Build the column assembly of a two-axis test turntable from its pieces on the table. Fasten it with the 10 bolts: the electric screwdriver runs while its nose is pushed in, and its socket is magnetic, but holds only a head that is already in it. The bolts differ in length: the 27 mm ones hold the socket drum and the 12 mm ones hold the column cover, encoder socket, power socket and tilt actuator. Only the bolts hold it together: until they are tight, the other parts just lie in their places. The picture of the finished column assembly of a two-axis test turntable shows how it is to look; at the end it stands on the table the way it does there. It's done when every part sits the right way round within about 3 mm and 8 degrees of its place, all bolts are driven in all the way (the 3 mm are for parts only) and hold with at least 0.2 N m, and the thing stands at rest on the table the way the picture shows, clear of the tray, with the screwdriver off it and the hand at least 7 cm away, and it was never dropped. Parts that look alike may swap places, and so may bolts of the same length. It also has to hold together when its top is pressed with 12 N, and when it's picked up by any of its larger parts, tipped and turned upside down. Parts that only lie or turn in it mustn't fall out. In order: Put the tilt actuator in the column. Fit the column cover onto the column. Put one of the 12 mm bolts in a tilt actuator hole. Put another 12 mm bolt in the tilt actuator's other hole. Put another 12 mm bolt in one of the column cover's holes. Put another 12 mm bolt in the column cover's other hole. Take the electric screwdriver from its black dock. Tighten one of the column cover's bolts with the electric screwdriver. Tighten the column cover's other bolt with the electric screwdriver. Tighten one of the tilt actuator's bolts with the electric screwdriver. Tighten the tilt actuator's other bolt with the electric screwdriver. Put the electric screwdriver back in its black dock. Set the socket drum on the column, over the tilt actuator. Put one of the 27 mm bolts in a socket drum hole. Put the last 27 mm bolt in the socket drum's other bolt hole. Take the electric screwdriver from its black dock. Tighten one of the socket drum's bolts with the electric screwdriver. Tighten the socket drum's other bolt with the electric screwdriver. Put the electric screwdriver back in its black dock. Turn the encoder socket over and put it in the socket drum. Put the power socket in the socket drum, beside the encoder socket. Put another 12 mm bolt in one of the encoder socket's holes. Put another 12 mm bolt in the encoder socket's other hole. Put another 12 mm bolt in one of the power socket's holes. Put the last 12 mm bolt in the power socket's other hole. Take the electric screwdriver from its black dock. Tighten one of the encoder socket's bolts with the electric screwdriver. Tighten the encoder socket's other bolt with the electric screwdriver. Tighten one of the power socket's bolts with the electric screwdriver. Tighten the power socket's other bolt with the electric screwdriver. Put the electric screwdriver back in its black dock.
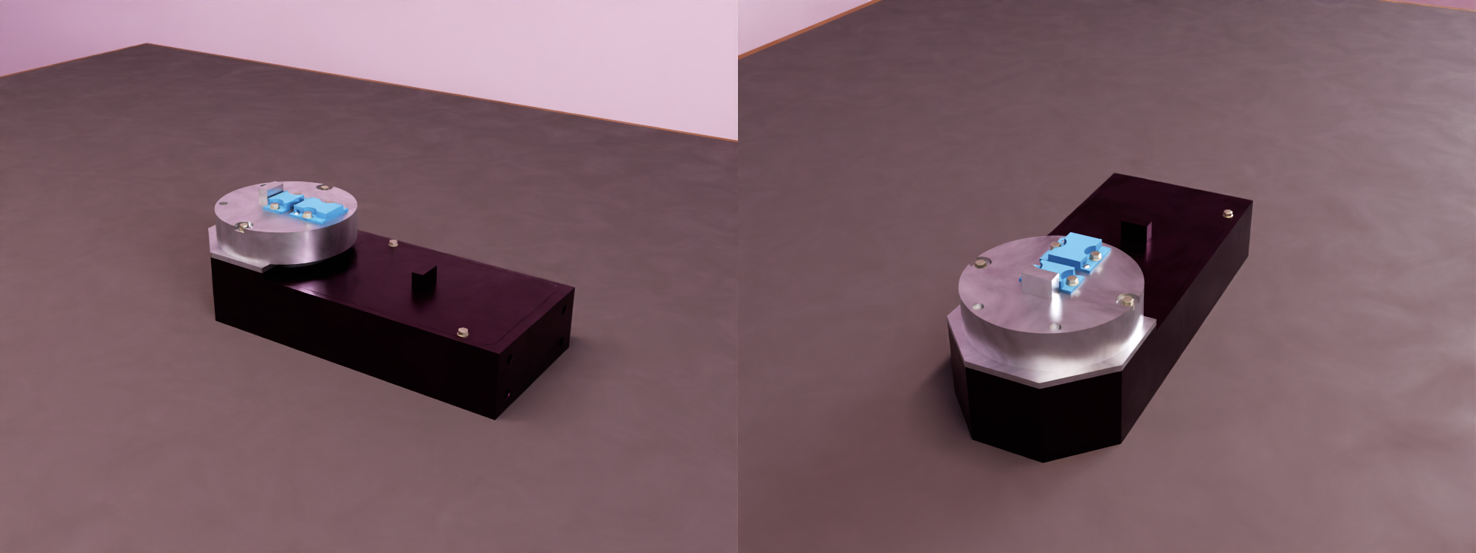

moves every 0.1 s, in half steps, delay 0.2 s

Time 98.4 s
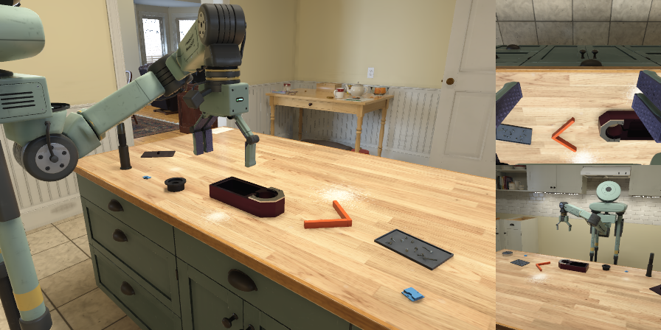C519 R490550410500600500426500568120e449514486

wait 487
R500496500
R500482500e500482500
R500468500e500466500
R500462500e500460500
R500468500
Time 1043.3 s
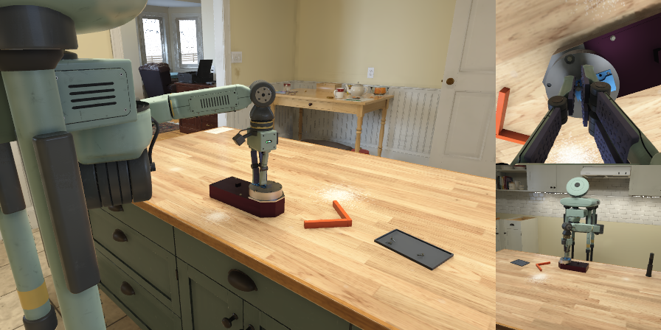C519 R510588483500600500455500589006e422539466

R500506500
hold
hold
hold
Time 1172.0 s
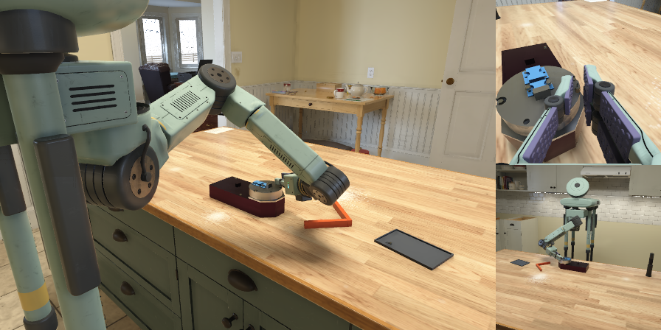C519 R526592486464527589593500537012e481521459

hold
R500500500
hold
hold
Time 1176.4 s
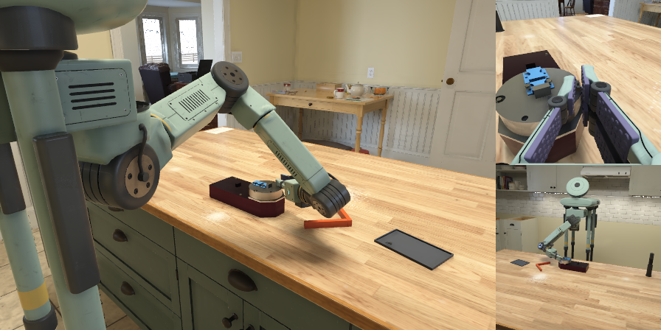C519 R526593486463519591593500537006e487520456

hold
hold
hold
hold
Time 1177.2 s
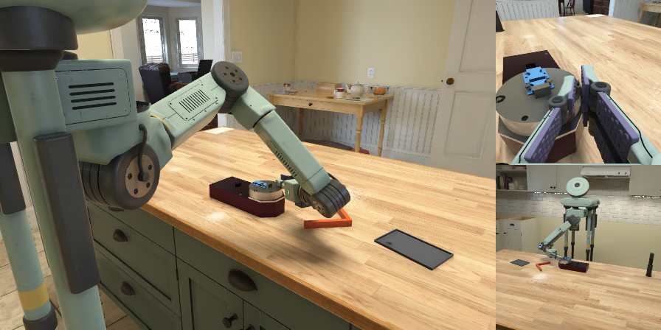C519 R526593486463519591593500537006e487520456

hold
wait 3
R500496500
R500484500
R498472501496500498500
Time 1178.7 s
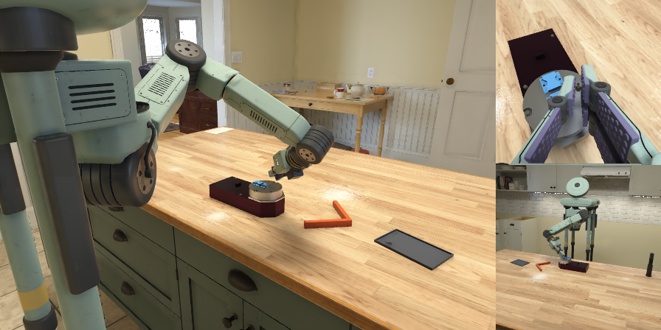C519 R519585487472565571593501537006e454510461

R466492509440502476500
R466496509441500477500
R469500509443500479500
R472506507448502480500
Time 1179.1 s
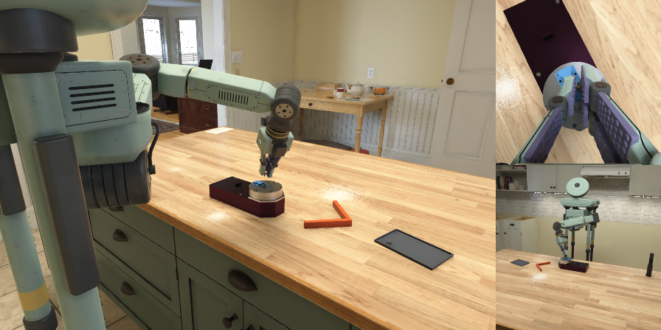C519 R511582488486592537593500536006e430516463

R475510507455500482500e453538499
R481514505466500486500
R488514504478500492500
R493514501488500497500
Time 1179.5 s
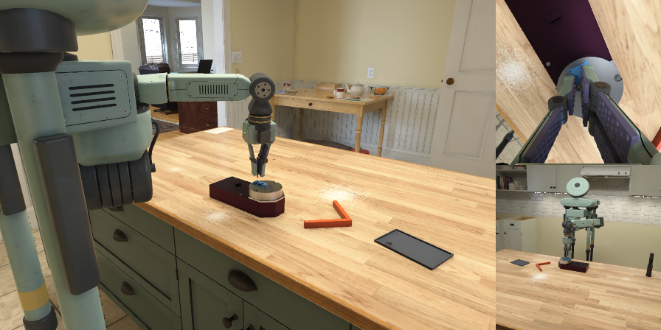C519 R506584490498600506594500535006e420525463

R497512500
R500510500
R500504500
hold
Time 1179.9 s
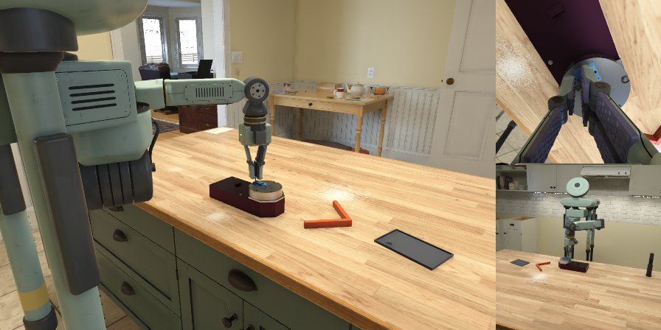C519 R505586490500600500594500535006e419527463

hold
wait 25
R500504500
R500508500
R500508500
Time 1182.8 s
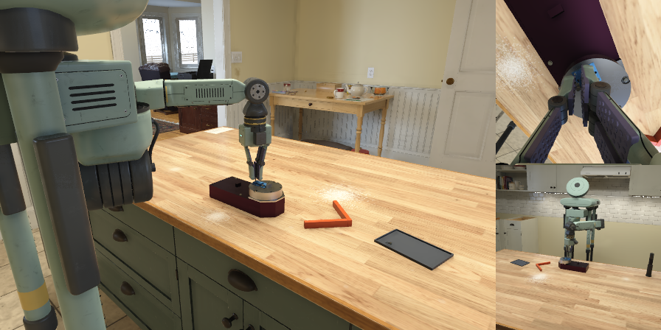C519 R505587490500600500594500535006e419527463

R500506500
R500506500
R498506501
R498506501
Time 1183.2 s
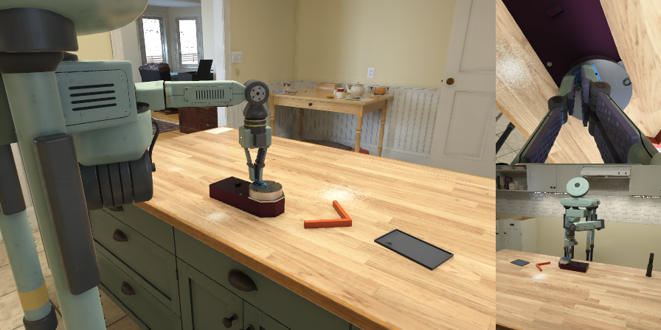C519 R505588490500600500594500535006e419528463

R500506500
R500504500
hold
hold
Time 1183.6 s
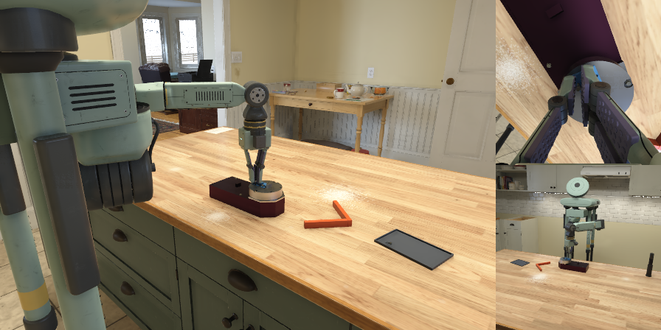C519 R505590490500600500594500535006e419529463

hold
hold
hold
hold
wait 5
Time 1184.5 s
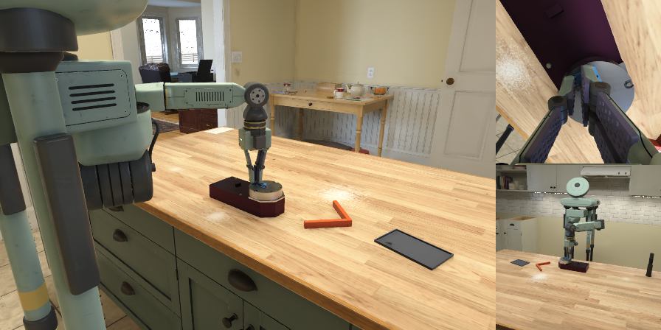C519 R505590490500600500594500535006e419529463

hold
hold
hold
hold
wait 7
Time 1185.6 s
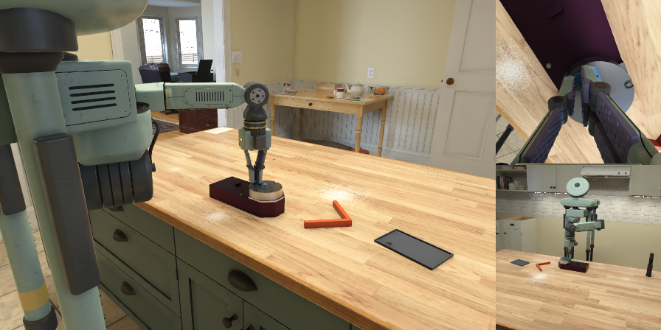C519 R505590490500600500594500535006e419529463

hold
hold
hold
hold
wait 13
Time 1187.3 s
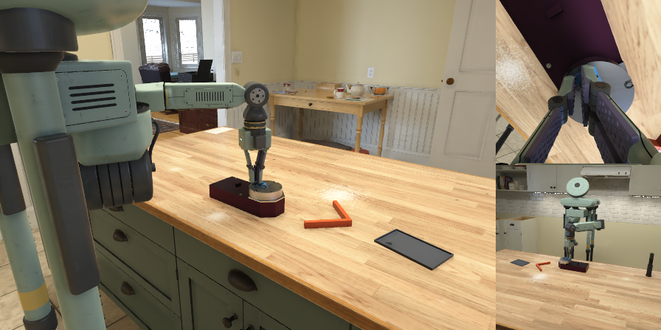C519 R505590490500600500594500535006e419529463

hold
hold
hold
hold
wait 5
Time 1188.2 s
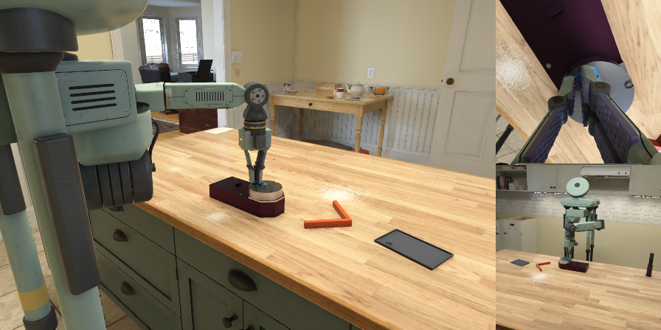C519 R505590490500600500594500535006e419529463

hold
hold
hold
hold
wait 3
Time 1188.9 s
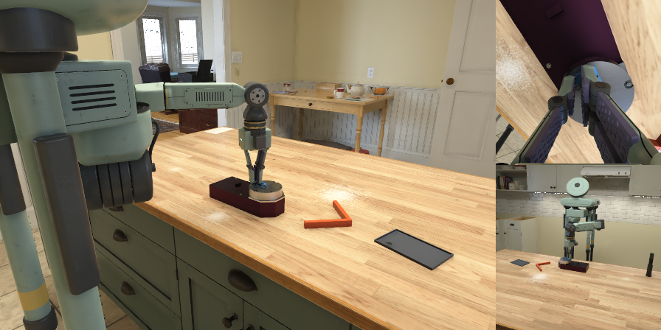C519 R505590490500600500594500535006e419529463

hold
hold
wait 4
R500500500500500500515
R500500500500500500509
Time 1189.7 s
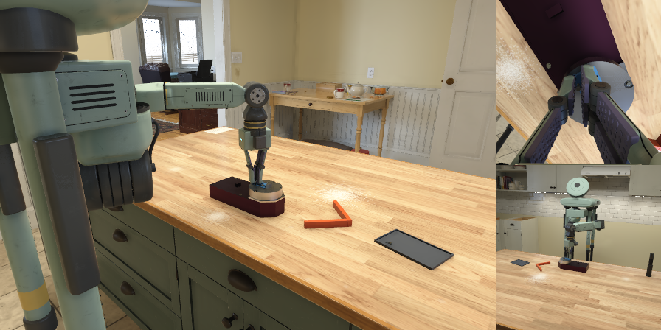C519 R505590490500600500594500535006e419529463

hold
hold
hold
R500496500
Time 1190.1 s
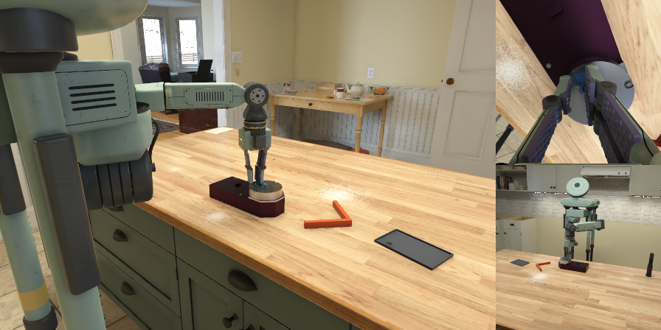C519 R505590490500600500594500535015e419529463

R500490500
R502482499
R503476498499502498525
R514474489496506498500
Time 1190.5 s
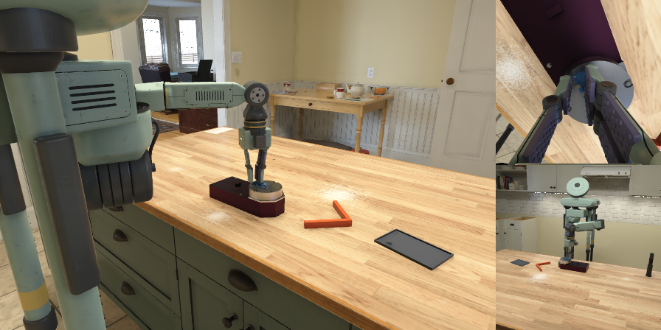C519 R505588490500600500594500535015e419528463

R525474477493510498500
R541472465490516497500
R554468455488522497500
R563468450485524497500
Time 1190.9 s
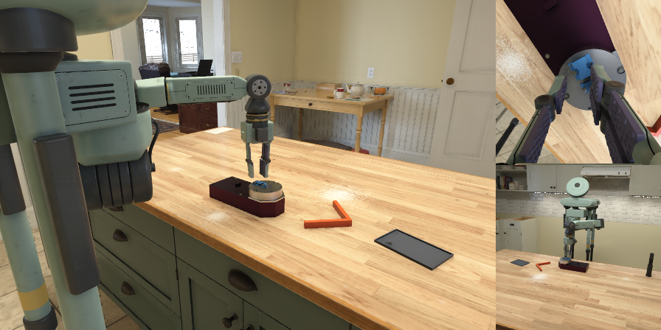C519 R508583488501600498595500531032e421526463

R570468447482526496500
R572472446483526498500
R575478441483528498500
R574486442482528499500
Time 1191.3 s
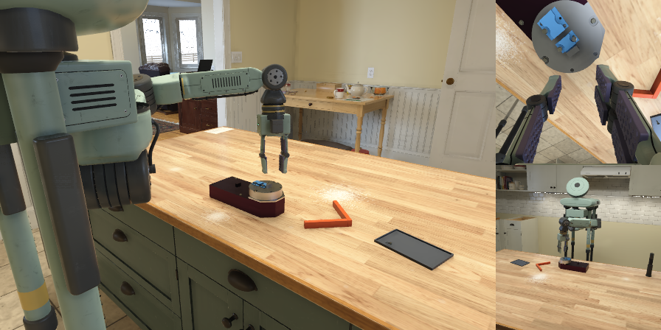C519 R521577478502599487599500515040e432526466

R577492442482528499500
R581498444482528499500
R582502446481528502500
R580510447482528504500
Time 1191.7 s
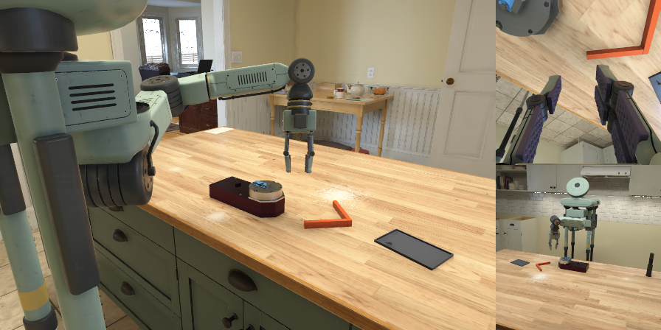C519 R537573465498597474600500495040e449527467

R578518447484526502500e601506479
R573530447484526502500
R572540449485524504500
R570554453487524506500
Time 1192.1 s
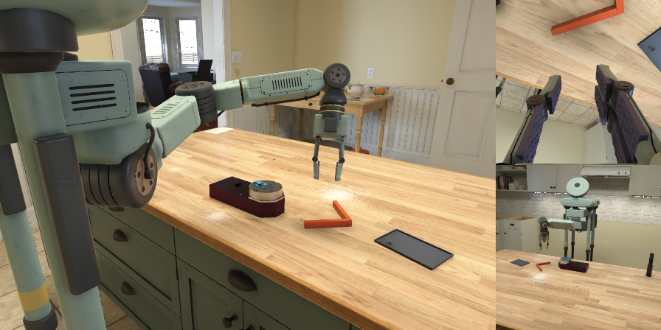C519 R555576453489592462596500472040e476531463

R565564459488522504500
R560568460488520504500
R556568461491518505500
R548560464492516503500
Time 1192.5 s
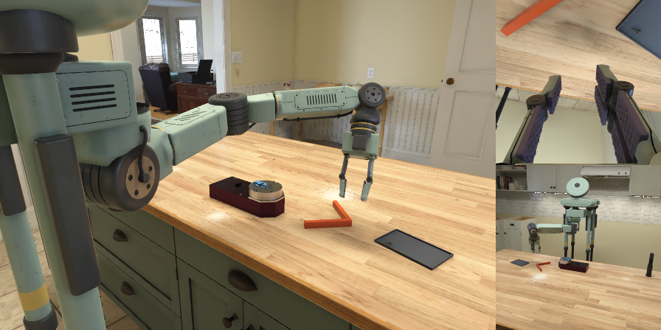C519 R568585444479587456591500458040e492537457

R539548472492514503500
R531534481494510502500
R521520488498506501500
R512512493500504500500
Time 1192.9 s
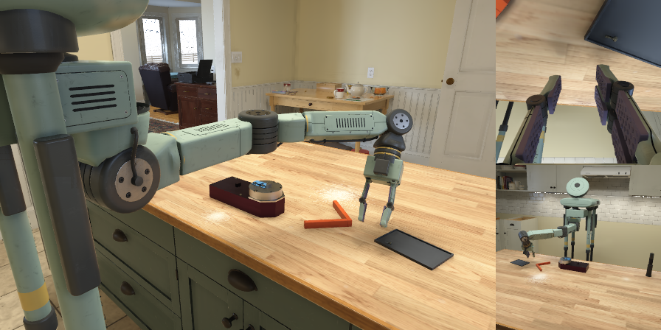C519 R578598437470583452585500447040e508545445

R506508495
R503504498
R502502499500500500500
R502500499
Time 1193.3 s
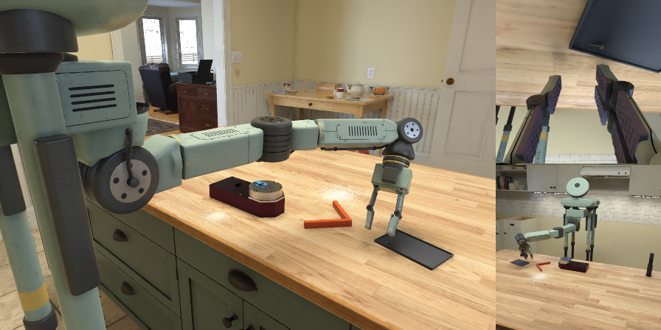C519 R581601435468582452583500444040e514547439

hold
hold
hold
hold
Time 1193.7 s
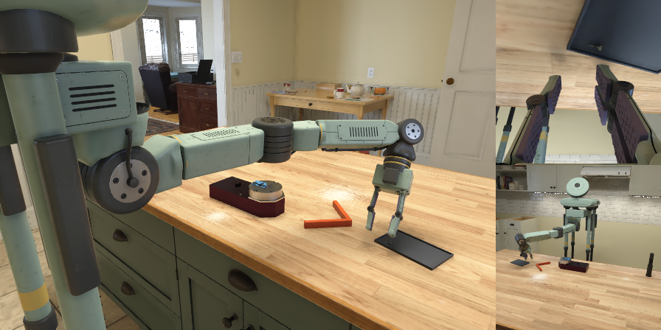C519 R582601434468582452583500444040e514548439

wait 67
R500502500
R500508500
R500514500
R500518500
R500516500
R500512500
